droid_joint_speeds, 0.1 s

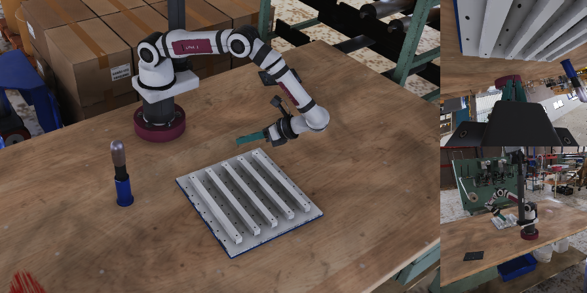R joints -27 64 68 -53 130 -31, 289 117 91, -68 -47 -56, 36 -88 30, 6. Camera 1101 -553 968, -61 45 -65, 57 82 3

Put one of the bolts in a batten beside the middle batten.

[0.58, 0.04, 0.04, -0.02, 0.08, -0.66, 1.00]
